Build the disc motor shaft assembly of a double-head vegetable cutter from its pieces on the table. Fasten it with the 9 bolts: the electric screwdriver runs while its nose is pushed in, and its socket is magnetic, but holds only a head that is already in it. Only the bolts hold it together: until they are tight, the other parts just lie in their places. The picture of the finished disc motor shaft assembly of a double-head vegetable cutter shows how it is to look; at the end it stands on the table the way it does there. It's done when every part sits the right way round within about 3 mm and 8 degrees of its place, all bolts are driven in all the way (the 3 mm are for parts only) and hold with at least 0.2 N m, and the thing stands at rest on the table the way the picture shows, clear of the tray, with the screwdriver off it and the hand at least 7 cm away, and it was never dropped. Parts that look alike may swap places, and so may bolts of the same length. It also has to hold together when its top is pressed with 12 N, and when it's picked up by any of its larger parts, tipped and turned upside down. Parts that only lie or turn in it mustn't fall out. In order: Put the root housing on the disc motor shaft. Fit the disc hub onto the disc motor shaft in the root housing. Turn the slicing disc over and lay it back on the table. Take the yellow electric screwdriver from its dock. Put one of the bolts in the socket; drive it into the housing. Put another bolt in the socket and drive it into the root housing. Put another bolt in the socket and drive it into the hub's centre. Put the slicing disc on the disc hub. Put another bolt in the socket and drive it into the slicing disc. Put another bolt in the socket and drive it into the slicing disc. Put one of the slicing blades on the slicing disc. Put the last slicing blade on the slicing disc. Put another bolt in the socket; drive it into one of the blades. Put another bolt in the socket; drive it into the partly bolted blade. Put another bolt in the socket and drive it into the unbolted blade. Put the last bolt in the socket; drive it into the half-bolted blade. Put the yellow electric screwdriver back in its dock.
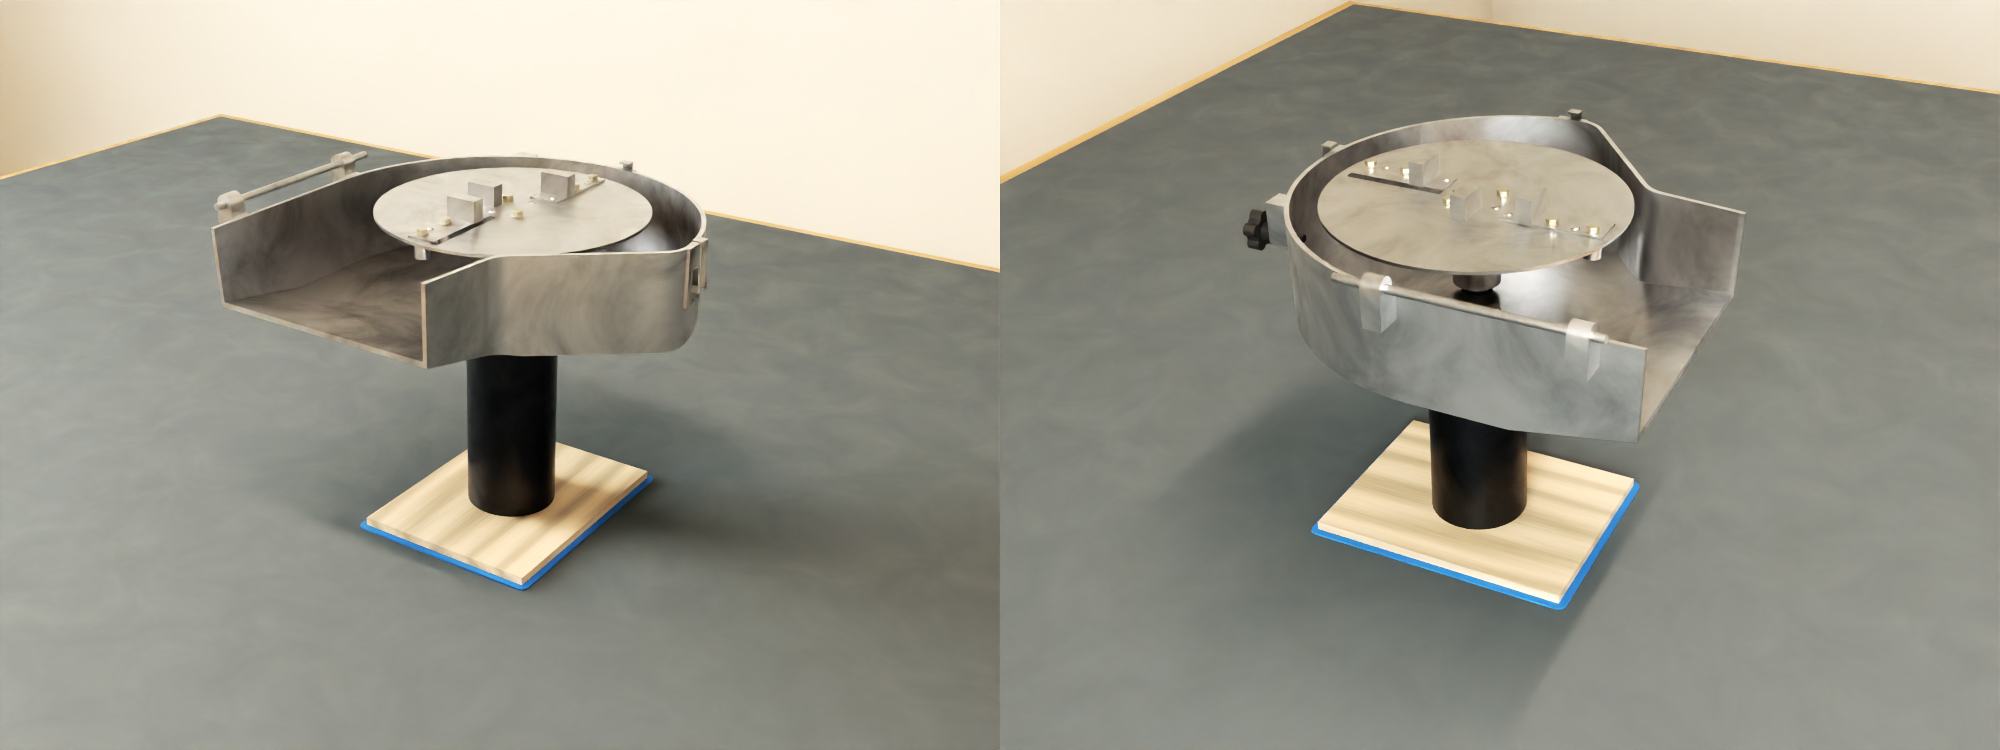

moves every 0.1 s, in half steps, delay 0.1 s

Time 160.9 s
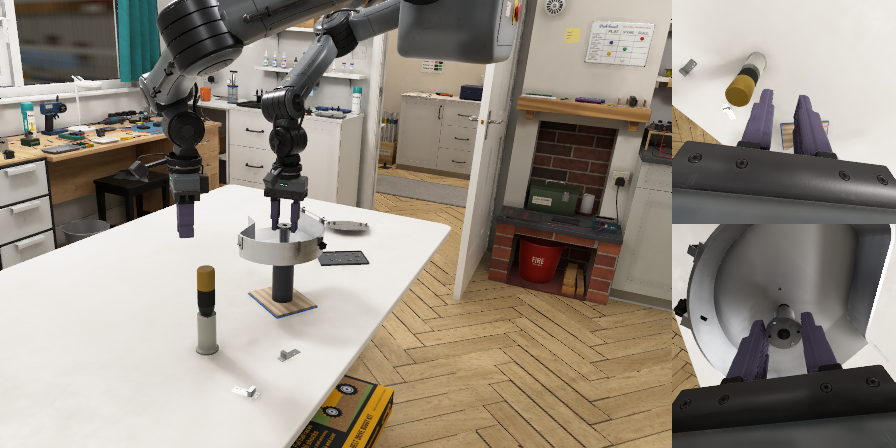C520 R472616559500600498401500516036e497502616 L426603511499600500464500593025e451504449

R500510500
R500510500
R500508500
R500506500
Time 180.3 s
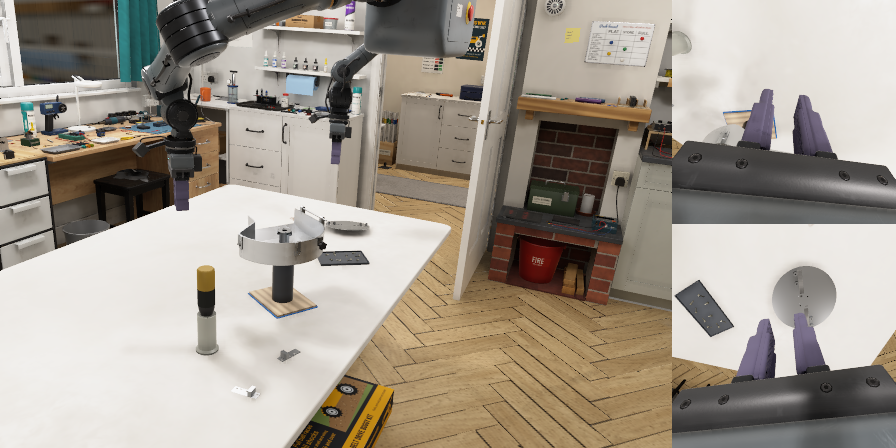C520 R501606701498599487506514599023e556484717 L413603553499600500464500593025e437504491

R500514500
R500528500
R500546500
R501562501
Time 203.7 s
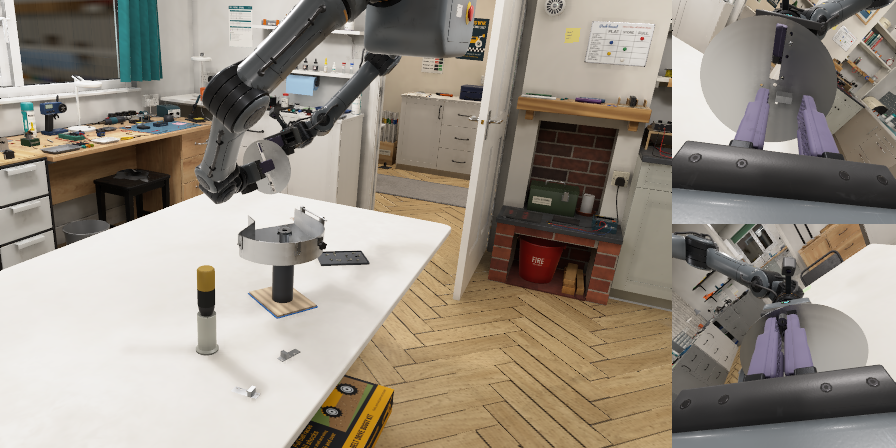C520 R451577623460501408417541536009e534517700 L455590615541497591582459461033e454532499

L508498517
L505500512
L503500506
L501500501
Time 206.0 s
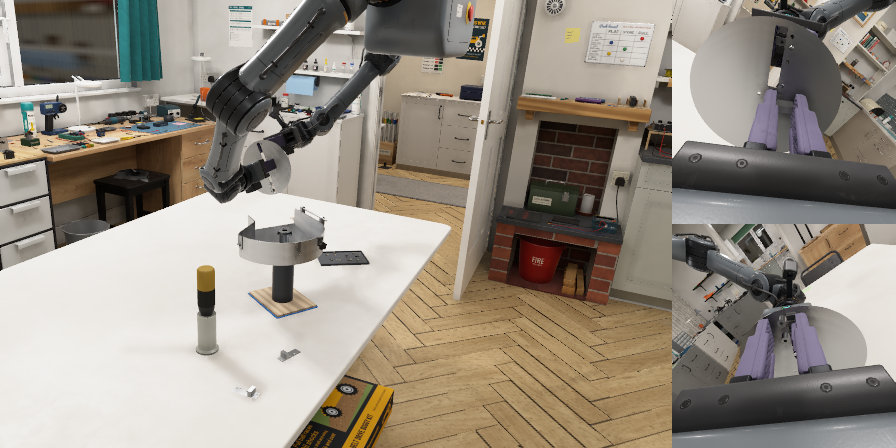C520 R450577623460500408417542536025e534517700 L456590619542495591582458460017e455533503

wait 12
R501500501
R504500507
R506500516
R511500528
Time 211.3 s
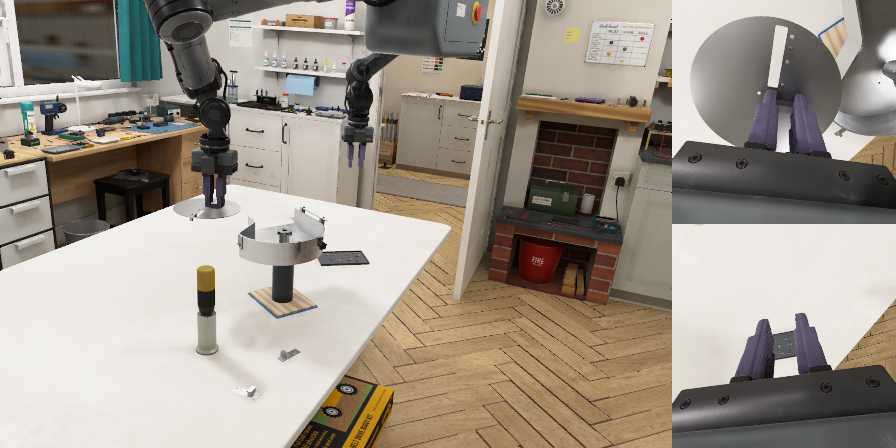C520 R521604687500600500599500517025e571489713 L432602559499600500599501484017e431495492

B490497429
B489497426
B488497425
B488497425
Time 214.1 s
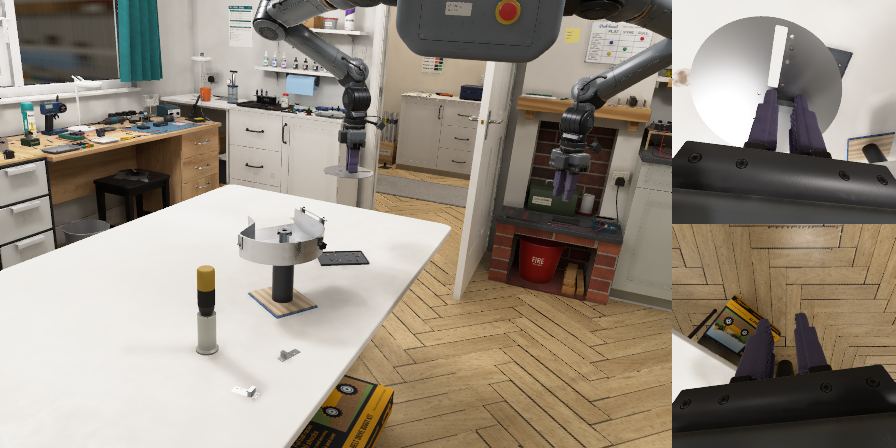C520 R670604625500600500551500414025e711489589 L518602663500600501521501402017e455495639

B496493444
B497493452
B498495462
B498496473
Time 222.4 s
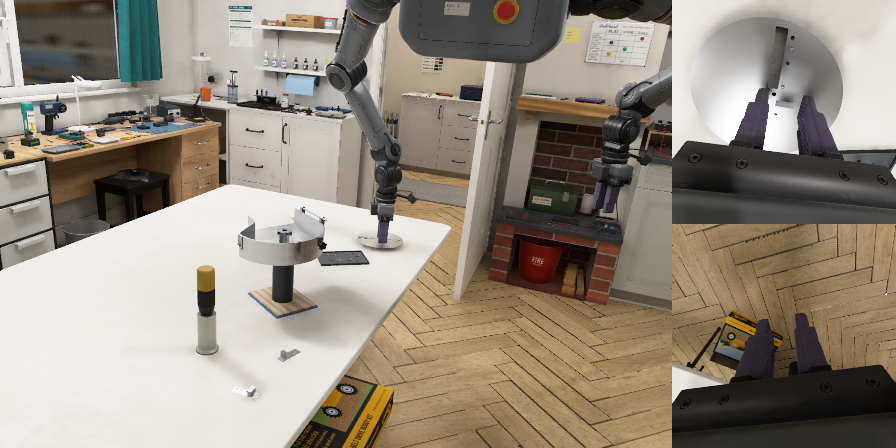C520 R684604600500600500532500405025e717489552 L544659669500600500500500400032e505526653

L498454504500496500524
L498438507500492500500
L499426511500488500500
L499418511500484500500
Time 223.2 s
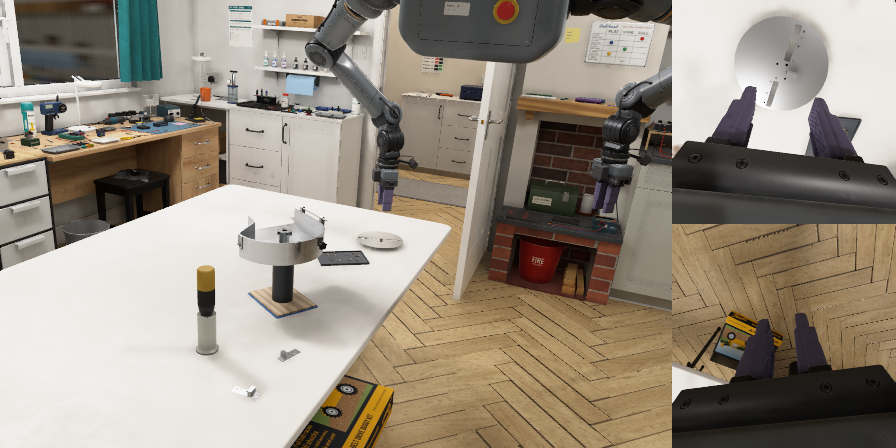C520 R684604600500600500532500405025e717489552 L543630672500600501516501401056e489510659

L498412513500480500500
L499424511499482501500
L500438508499486501500
L500454506499490501500
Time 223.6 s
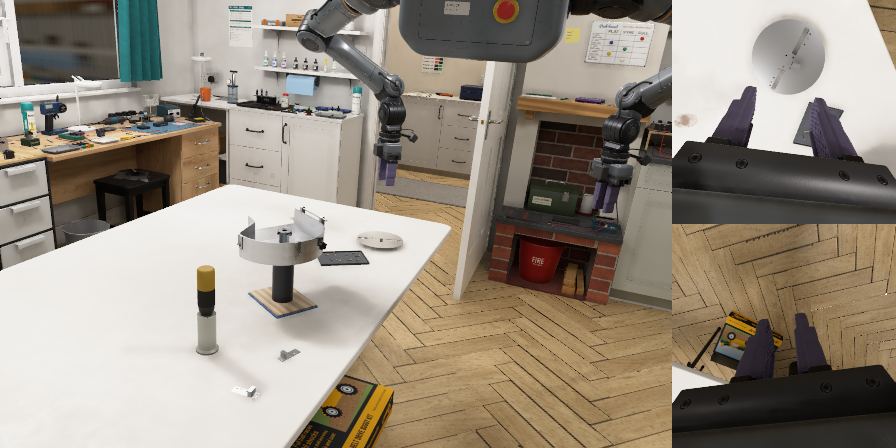C520 R684604601500600500532500405025e717489552 L543611675500600501530501405056e483500660

L500470503499494501500
L500486500
L500498500499498499500
hold
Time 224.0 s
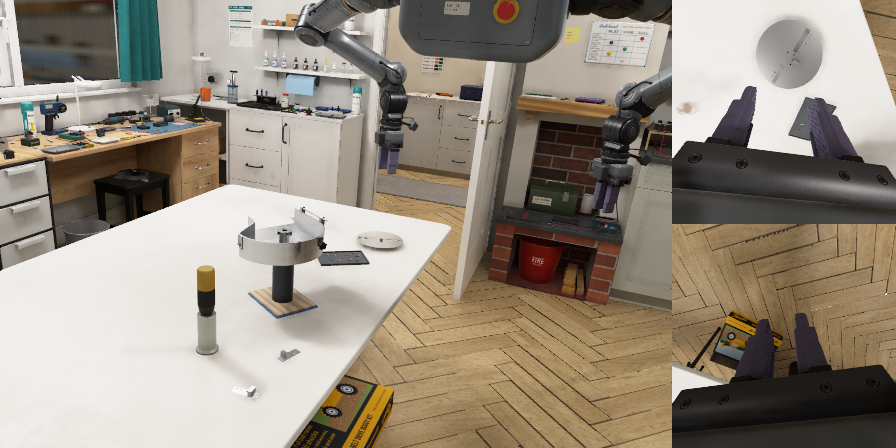C520 R684604601500600500532500405025e717489552 L543603676500600501535501406056e481497661

L500500500500500500500
L500500500
hold
B500501504
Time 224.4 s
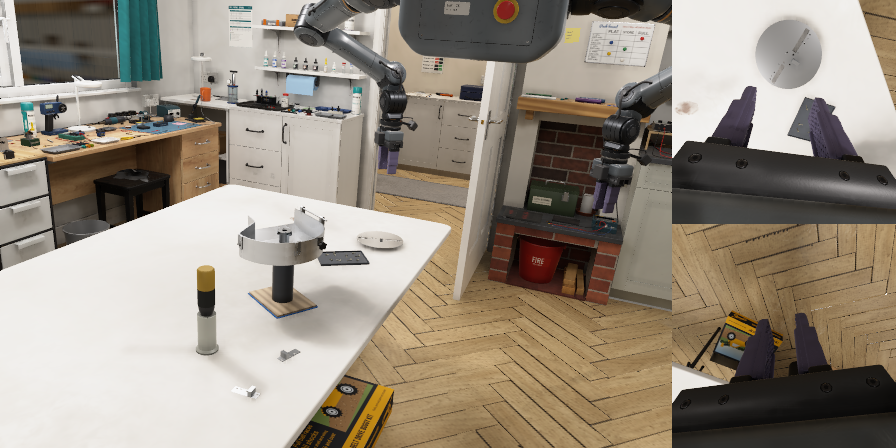C520 R684604601500600500532500405025e717489552 L543603676500600500536500407056e481497660

B499501510
B498502517
B497503524
B497504531
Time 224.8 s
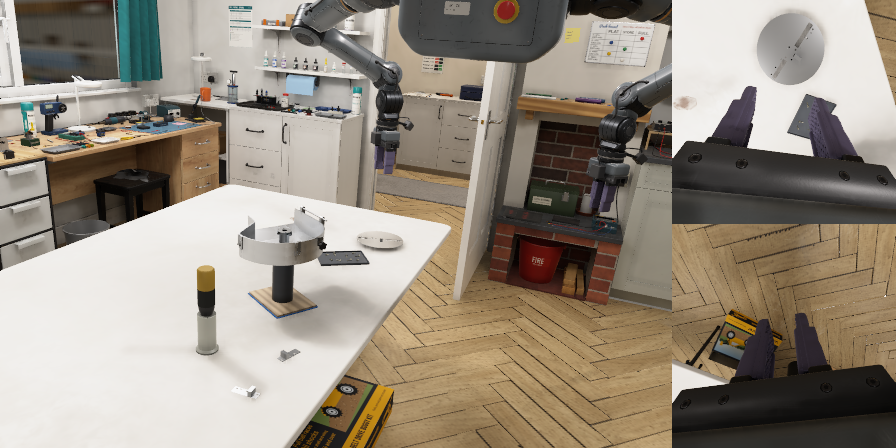C520 R682604604500600500535500406025e717489556 L539604675500600500538500408056e477497657

B497505537
B496505542
B495506548
B494507554
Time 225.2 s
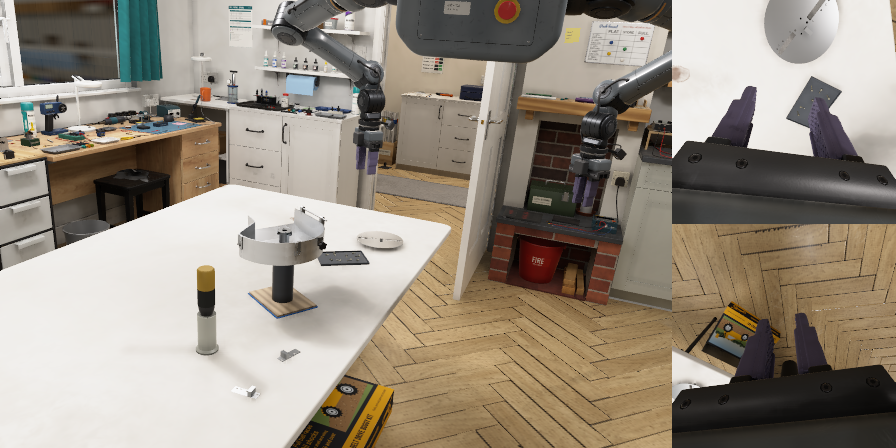C520 R674604615500600500545500411025e713489572 L524603670500600501548500412056e464497645

B494507559
B494507563
B493508567
B493509571
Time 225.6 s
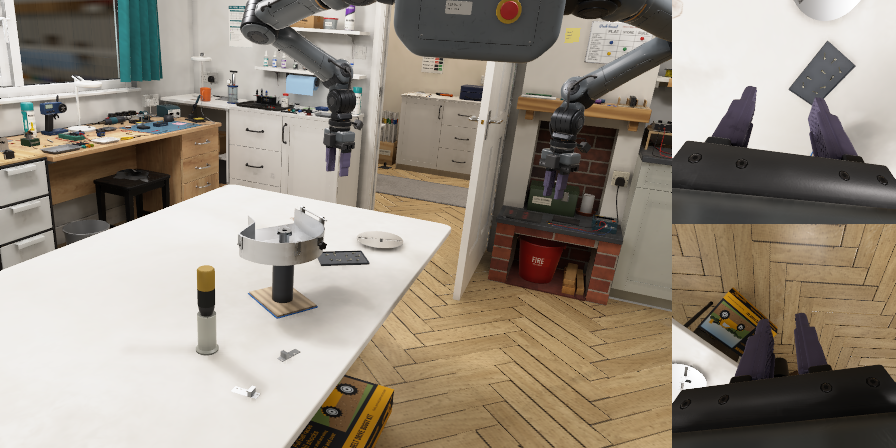C520 R658604630500600500560500420025e705489595 L500603657500600501563500423056e446497623

B493509574
B492509576
B492510578
B492510581
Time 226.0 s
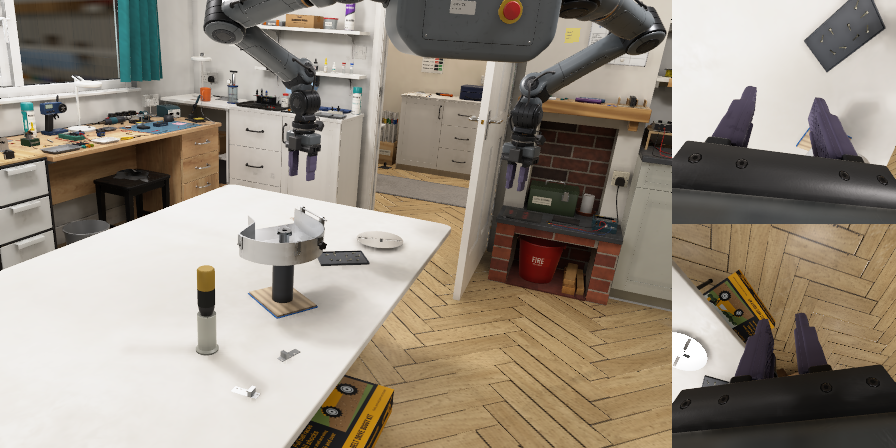C520 R634604646500600500577500436025e688489622 L474603636500600501579500439056e430497590

B491510582
B491510582
B491510581
B492510581
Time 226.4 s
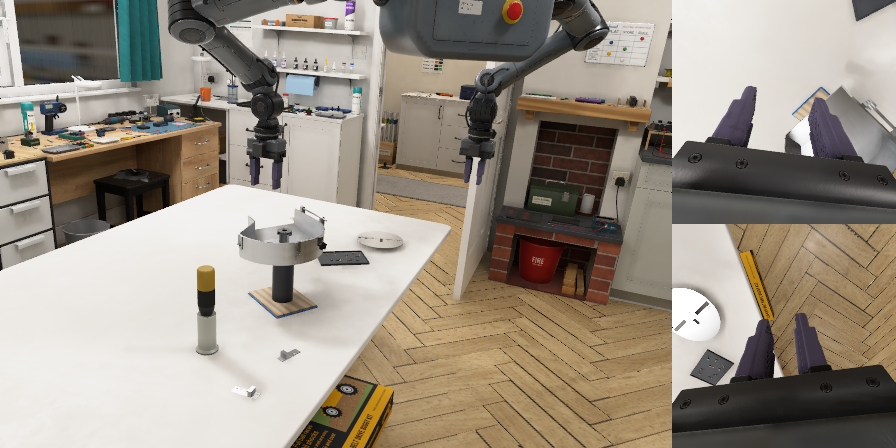C520 R604604656500600500591500458025e662489647 L452603606500600501592500461056e420497550

B492509580
B492509578
B492509576
B493509573
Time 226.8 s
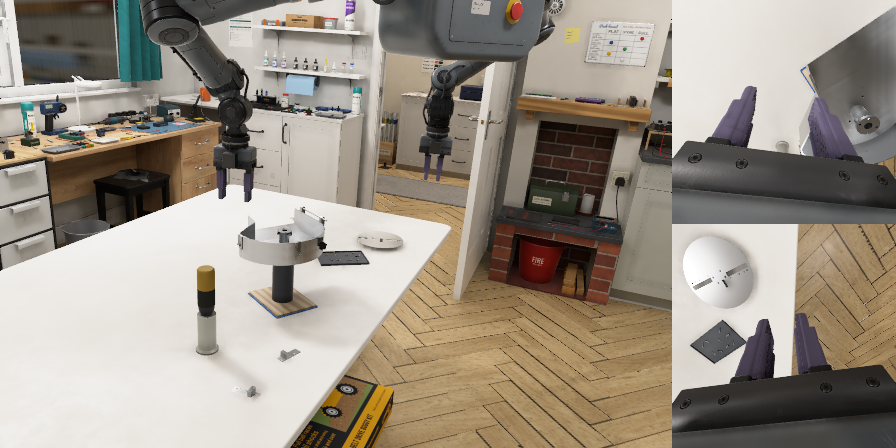C520 R573604658500600500598500481025e632489664 L439603572500600501599500485056e422497510

B493509569
B493508565
B494508562
B494507557
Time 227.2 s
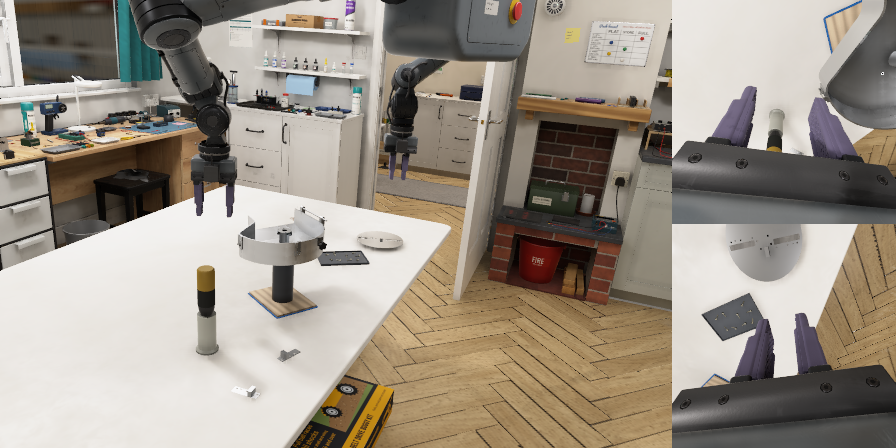C520 R547604654500600500600500503025e602489672 L434603541500600500600500507056e431497477

B495506552
B496506546
B496505540
B496504534
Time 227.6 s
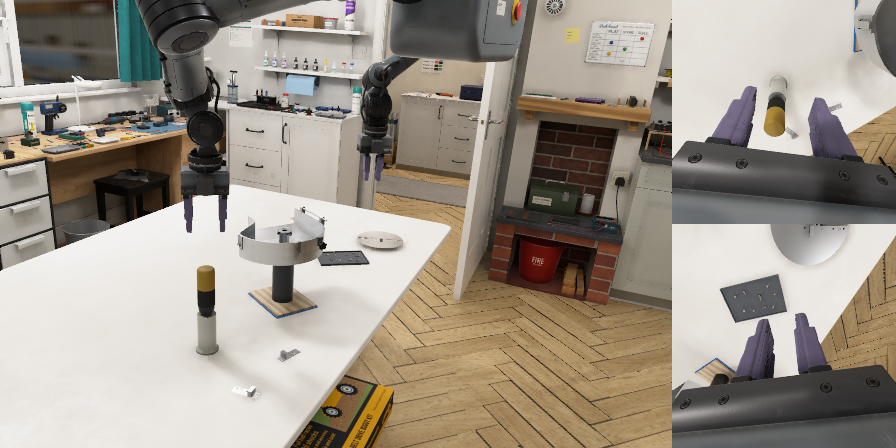C520 R528604647500600500598500519025e579489674 L435604517500600500597500523056e442497453

B497503528
B498503521
B499502515
B499501508
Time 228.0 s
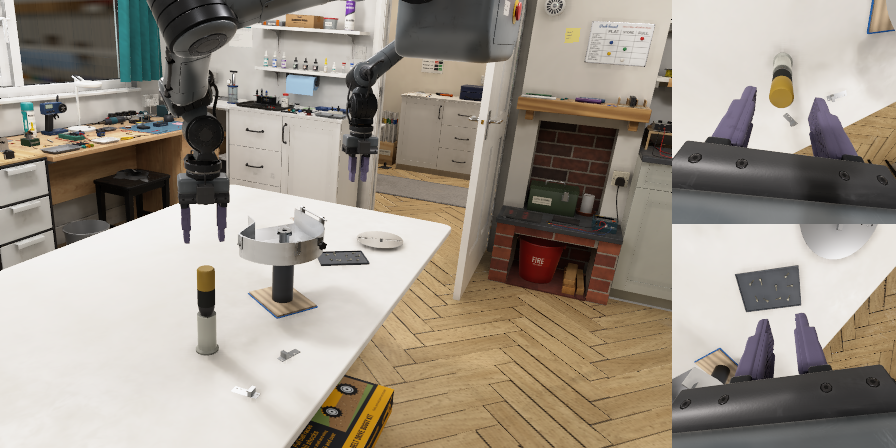C520 R518604642500600500596500528025e567489673 L437603504499600500595500532056e450497441

hold
hold
hold
hold
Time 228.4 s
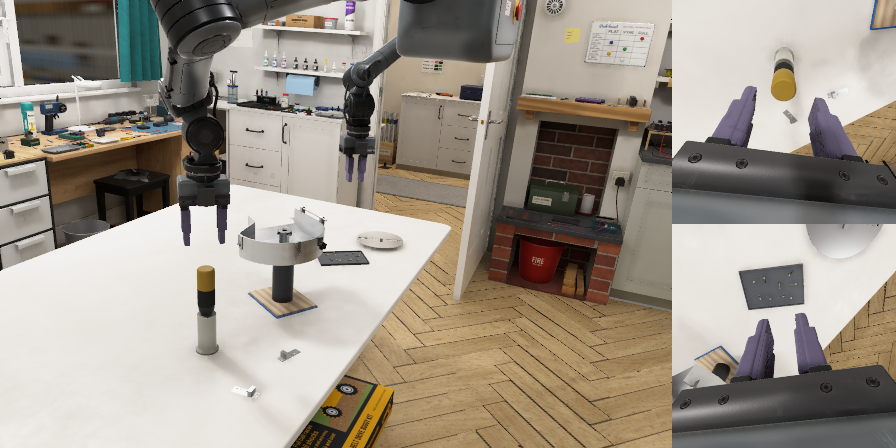C520 R517604641500600500596500529025e565489673 L438604502500600500594500533056e452497439

hold
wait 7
L500506497
L502514493500498500500
L505524490
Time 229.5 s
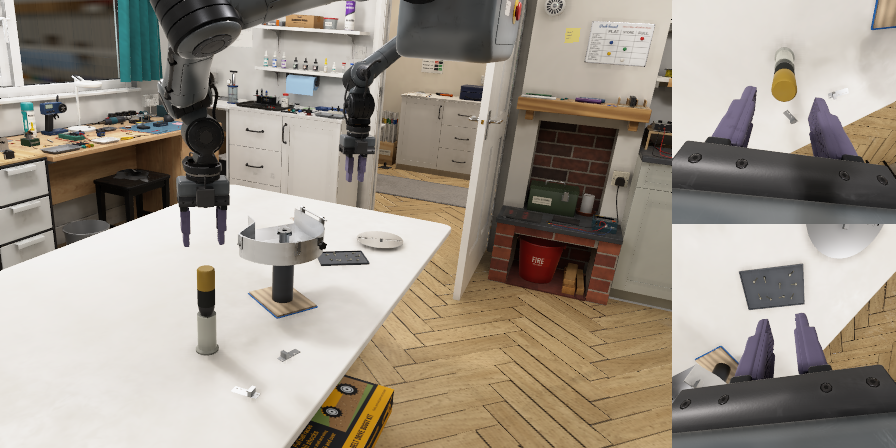C520 R516604641500600500596500529025e565489673 L437604502499600500594500533056e452497439

L505532490500498500500
L502532493
L502530493
L502524496
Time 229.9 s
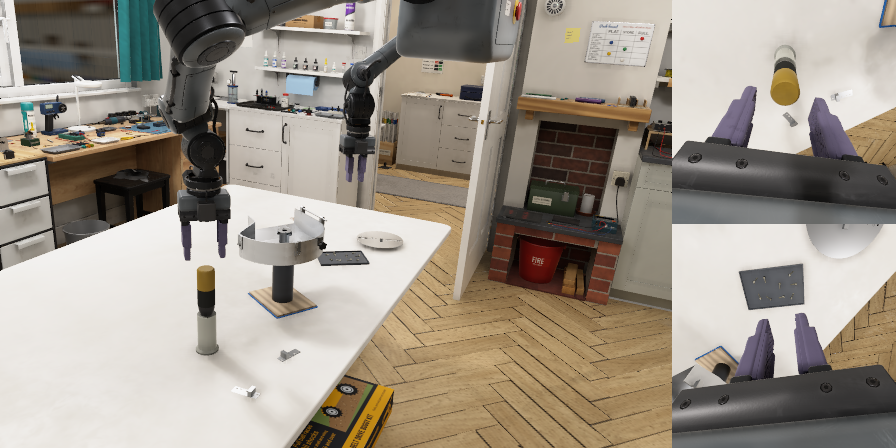C520 R516604641500600500596500529025e565489673 L438611500500600500594500535056e453500439

L500516497
hold
L499502501
hold
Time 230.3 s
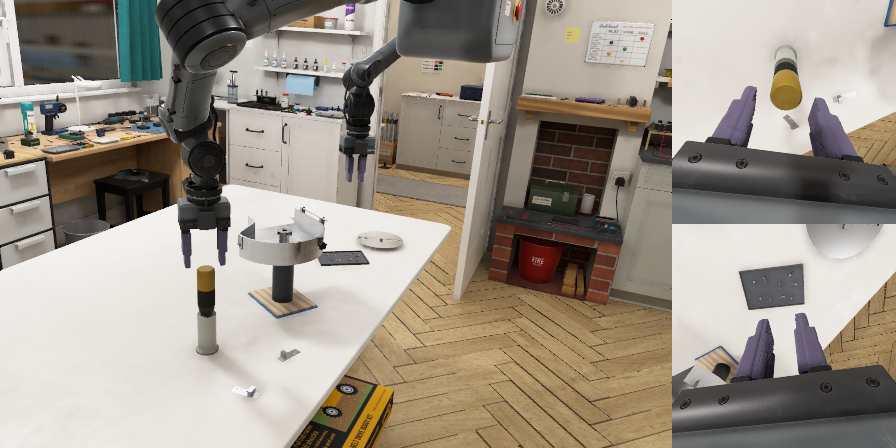C520 R516604641500600500596500529025e565489673 L438614499500600500594500535056e453502440

L500500500
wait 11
L500502500
L500510500
L501520501
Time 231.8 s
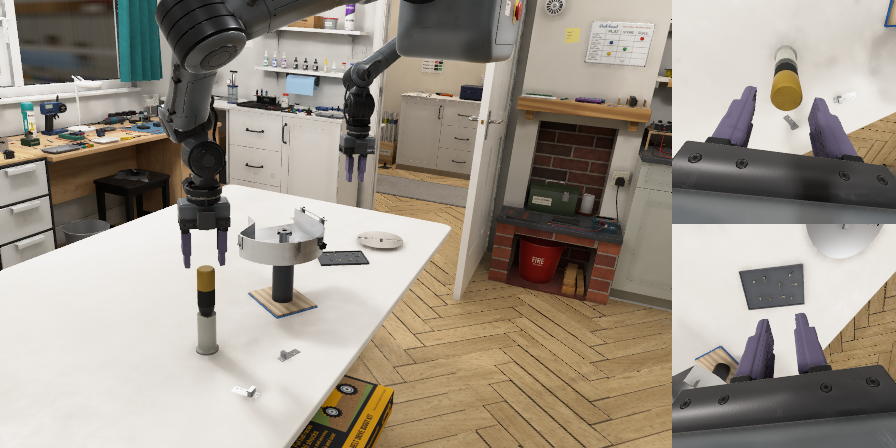C520 R516604641500600500596500529025e565489673 L438614499499600500594500535056e453502440

L501534501
L501546501500498500500
L503552500499498499500
L503552500
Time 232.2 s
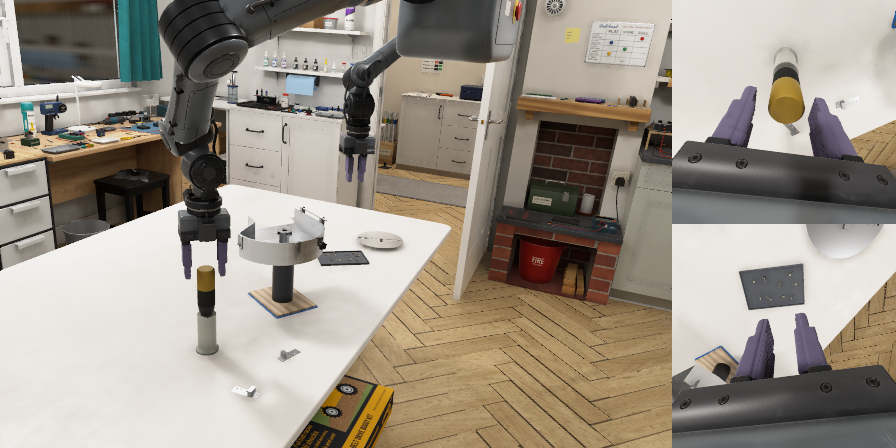C520 R516604641500600500596500529025e565489673 L438622499500600500594500535056e453506443

L503546503
L501538501
L500526500
L500516500
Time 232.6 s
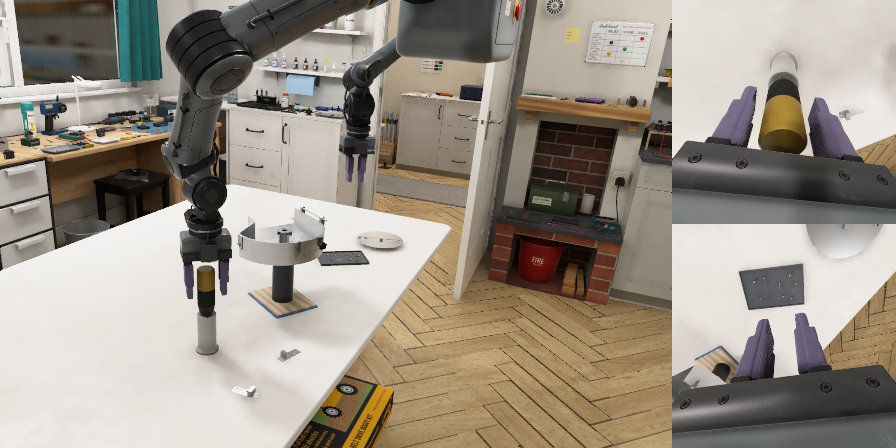C520 R516604641500600500596500529025e565489673 L439632500501600499594500535056e454511448

L500510500
L500508500
hold
L500500500
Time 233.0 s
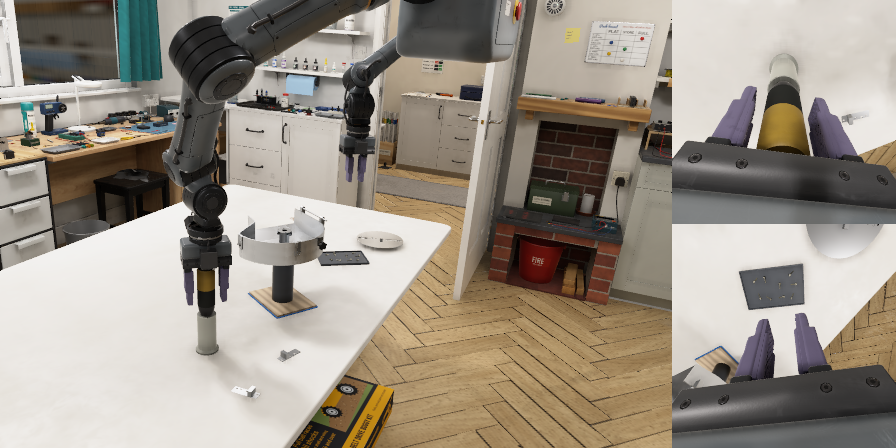C520 R516604641500600500596500530025e565489673 L439635500500600500593500536056e455513449

L500498500501500499471
hold
L500500500500500500500
hold
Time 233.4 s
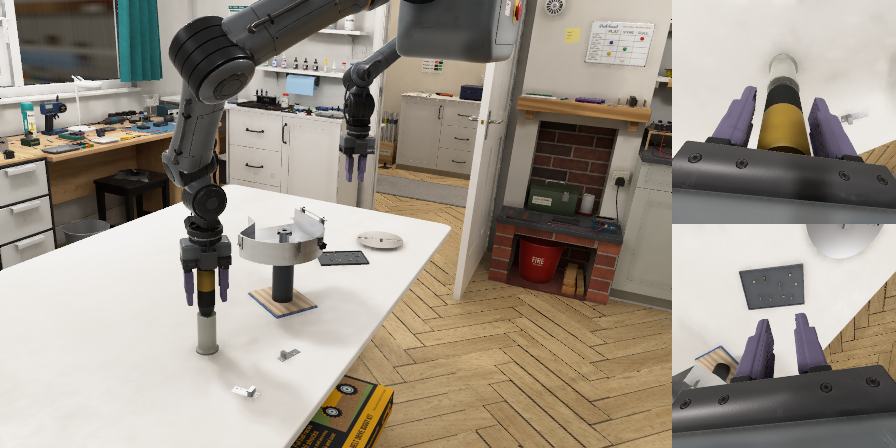C520 R516604641500600500596500529025e565489673 L439635500501600500593499535056e455513449

L500500500
hold
hold
hold
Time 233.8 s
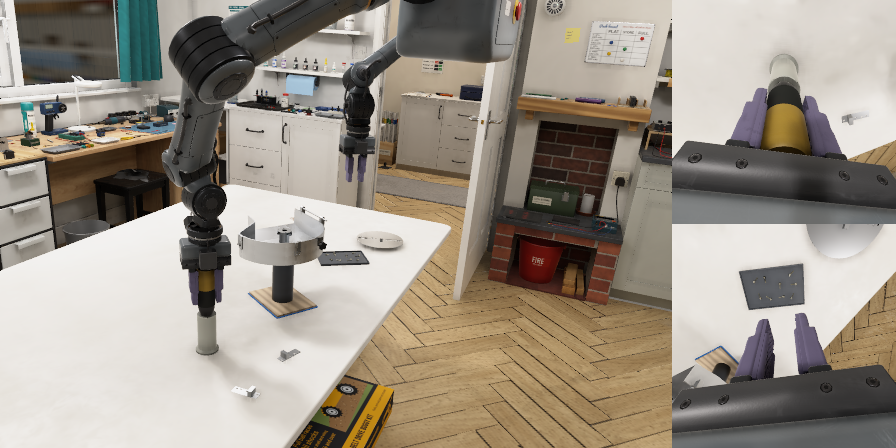C520 R516604641500600500596500529025e565489673 L439635500501600500593500536036e455513449

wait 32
R500502500500502500500
R500508500500508500500 L501492501
R501516499500516500484 L500480500
R503530497500532500500 L500464500
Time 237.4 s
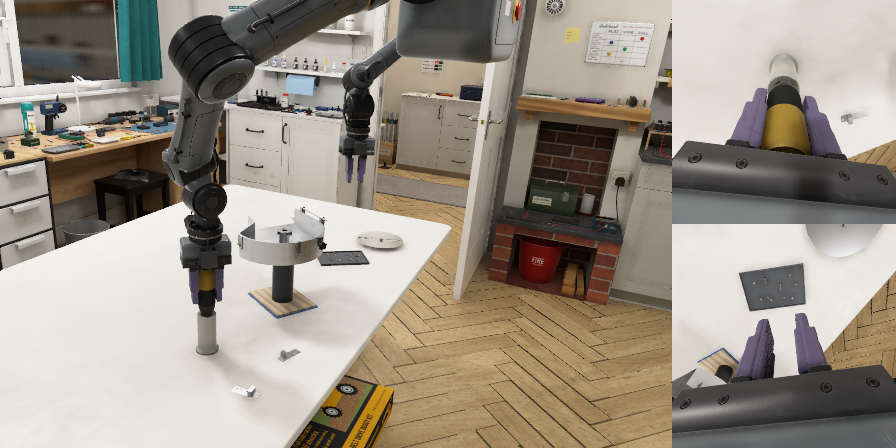C520 R516605641499600500597501525025e565489673 L439634500501600500594500535036e455512448

R504544496500546500500 L499450499
R503558495500556500500 L496436501
R502566493500564500500 L497430500
R503570492500570500500 L499428501
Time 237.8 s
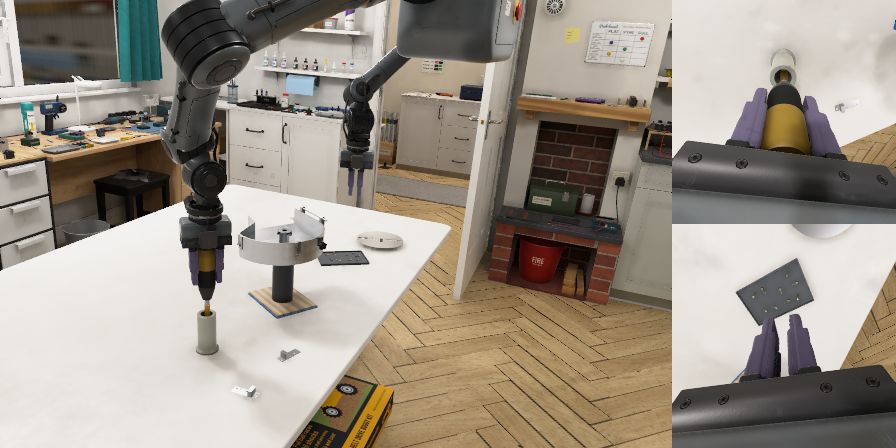C520 R518616640500600500599500488009e564495671 L439622500500600500593500536036e454507444

R505572493501572501500e488544481 L500430506500498500500
R505572493501570501500 L498434518500494500500
R503570495500570500500 L494438532499488499500
R503570495500570500500 L491444553499480499500
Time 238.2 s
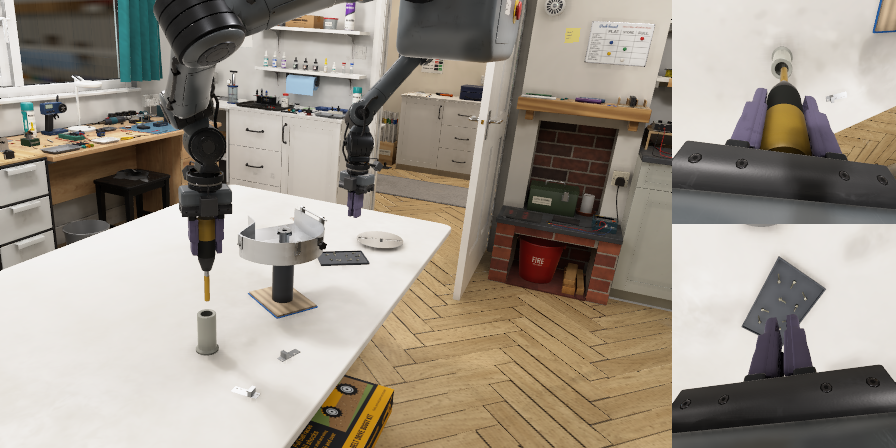C520 R519632638500600501578500437008e561505667 L439607502500600500592500539036e453500440

R503568495501568501500 L490450570500474500500
R503566495501558501500 L490452579500470500500e471494561
R504562496500546500500 L488452586500468500500
R500550497499532501500e490532477 L487450587500468500500e467476578
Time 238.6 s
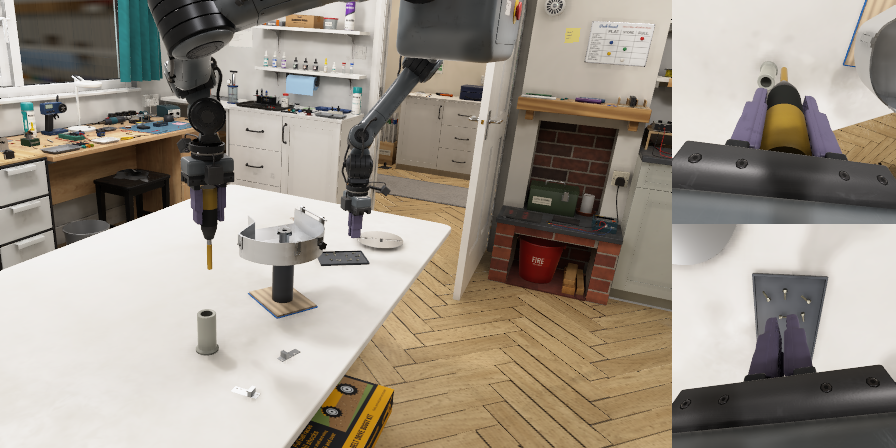C520 R520648636500600501540501408008e560517660 L437596518501600500582499557036e447499449

R500538500500520500500 L491450586500468500500e464454583
R500526500 L488452586499468501500e468444587
R499516499501502501500 L488452583500468500500e477444588
L488450586500468500500e484446584
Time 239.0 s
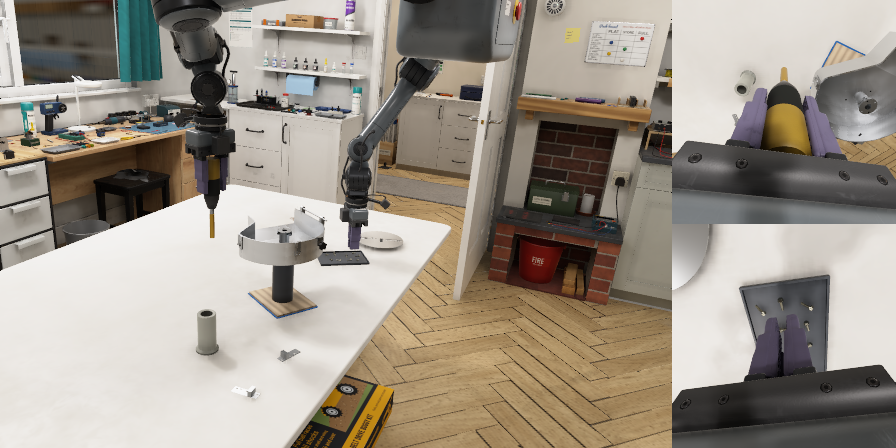C520 R520655636500600501527501404008e558523655 L434585537500600500566500575036e440490468

L488450586500468500500e491452586
L488452586500468500500e498452585
L488452586500468503500e504450585
L488452586499468501500e511446590
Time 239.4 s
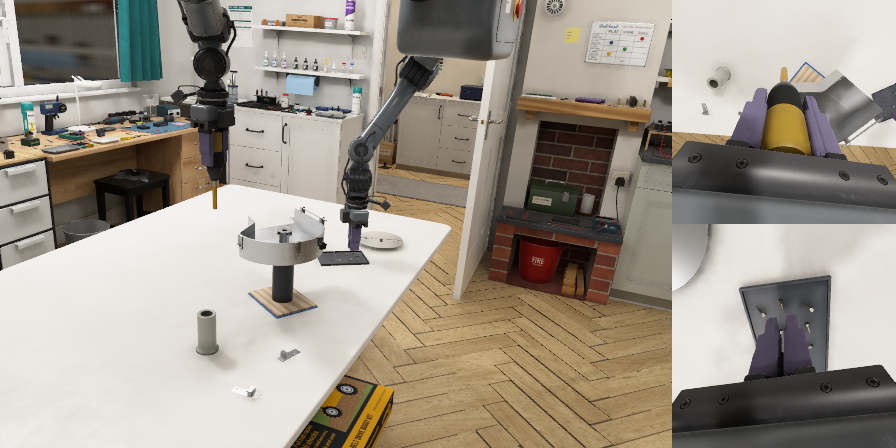C520 R520656636500600501527501404008e557523654 L432575556501600500545499589036e438479487

Re503502503 L488454583500470500500e518450586
L489456574501472501500e521456575
Re496496496 L491464562501476501500
R500504497 L496478544500484500500e517488543
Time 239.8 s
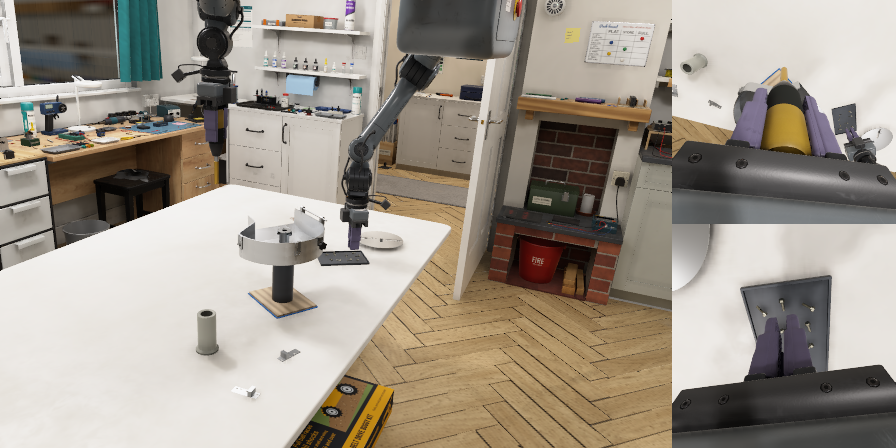C520 R520655636500600501527501404008e557523654 L429565574500600500523500597036e442468506

L500484527500490500500
L495486515
L497498503500498500500
hold
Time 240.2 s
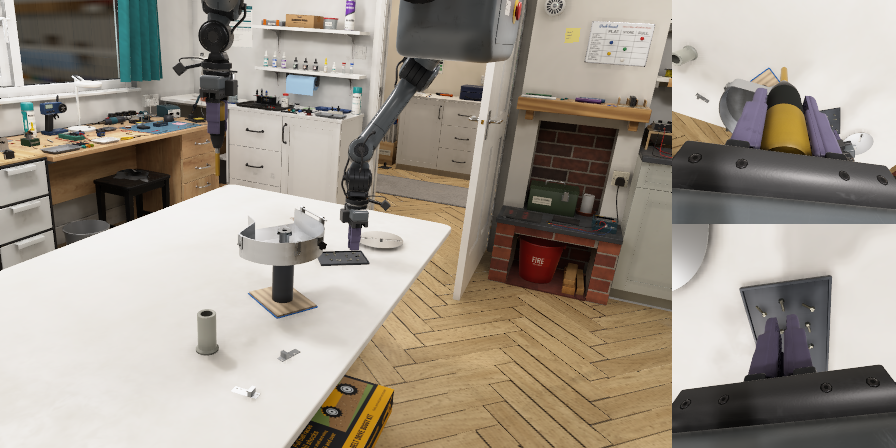C520 R520656636500600501527501404008e558523655 L429562579500600501517500599036e444467512

hold
hold
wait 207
R500504500
R501510501
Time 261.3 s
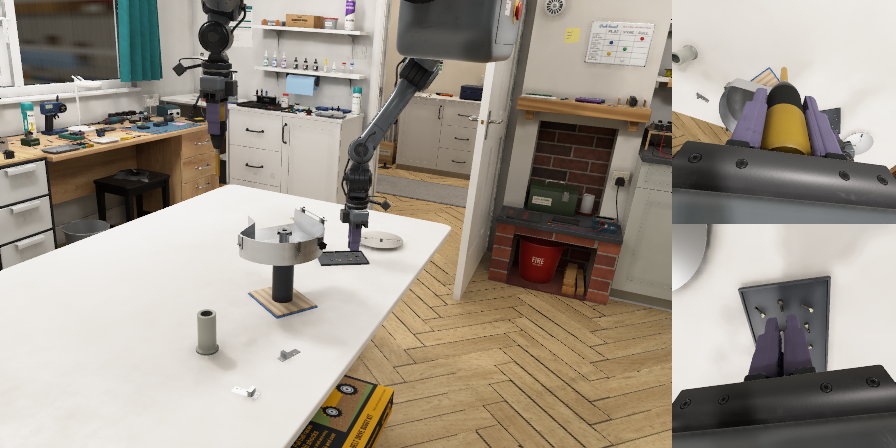C520 R520656636500600501527501404008e558524655 L429563579500600500516500599036e444467512

R503516500499502499500
R503520500
R501520501
R501516501
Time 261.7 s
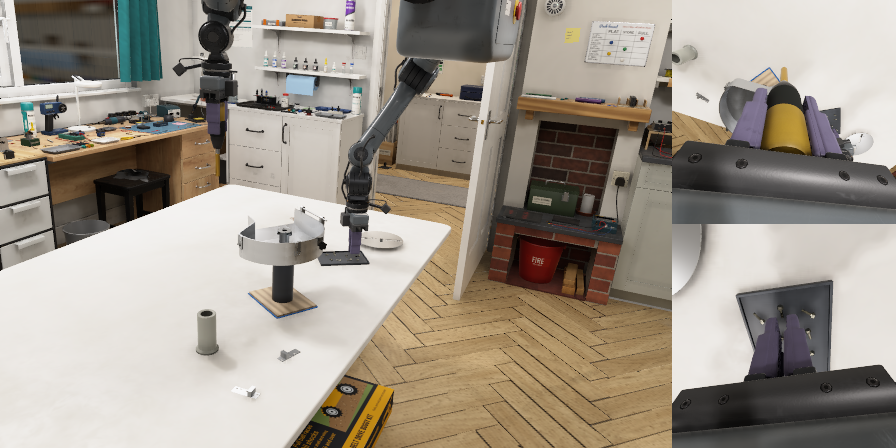C520 R521659636500600500526500404008e557526653 L429563579500600500516500599036e444467512

R501510501
R500508500
R499506501
R499506501
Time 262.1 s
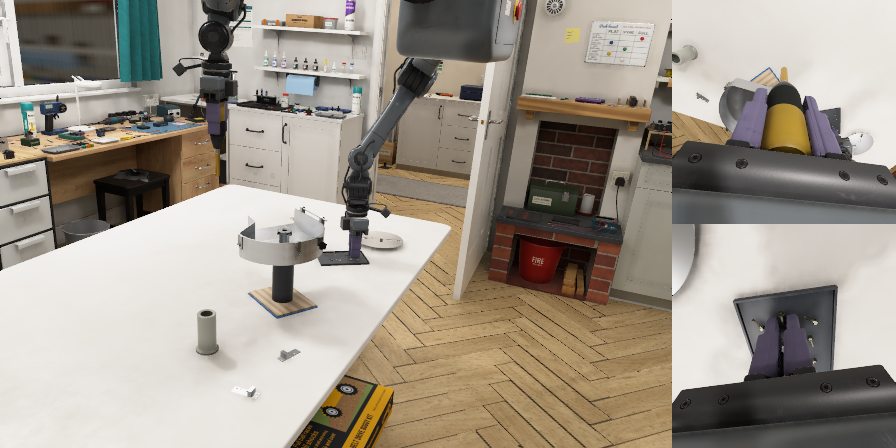C520 R521662636500600500527500404008e556528651 L429563579500600500516500599036e444467512

hold
R499504499
hold
hold
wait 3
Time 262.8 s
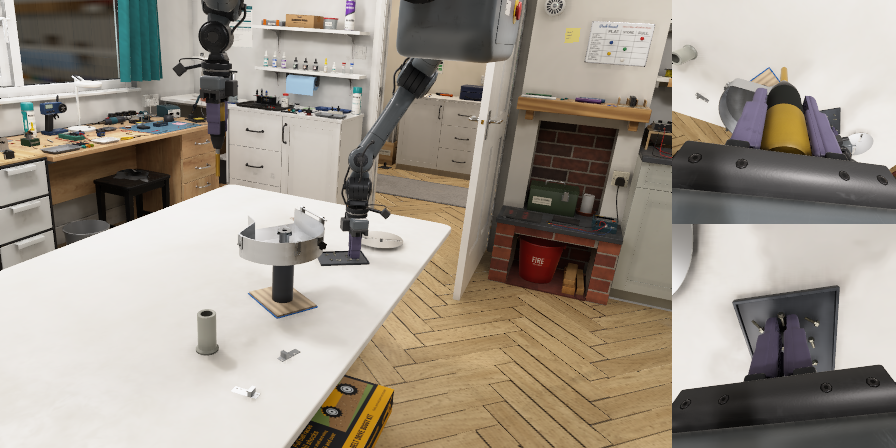C520 R521663636500600501527500404008e556528651 L429563579500600500516499599036e444467512

hold
R499502499
R500500500
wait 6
R500498500
hold
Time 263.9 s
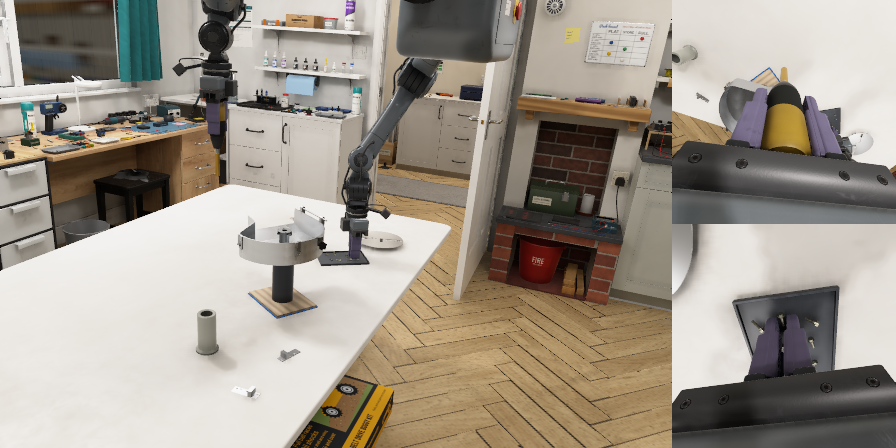C520 R521663636500600501527500404008e556528651 L429563579500600500516500599036e444467512

hold
R497500500
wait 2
R500500500500502500497
hold
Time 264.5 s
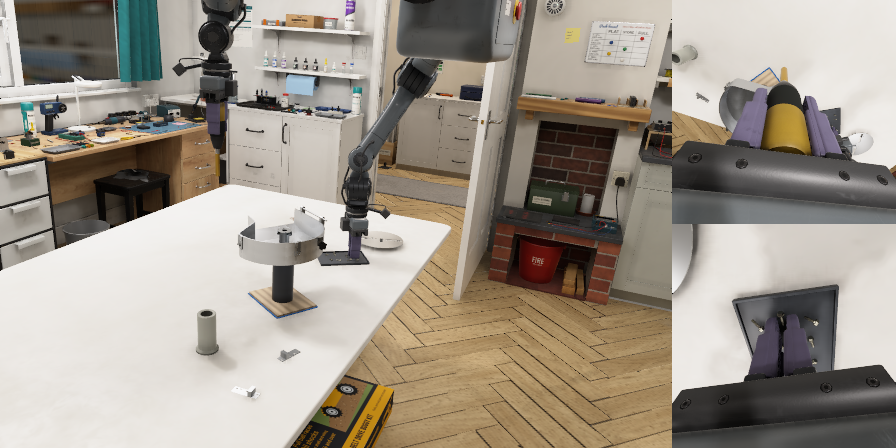C520 R521662636500600501526500404008e556528651 L429563579500600500516500599036e444467512

hold
R500500500500500500508
hold
hold
R499500501500500500497
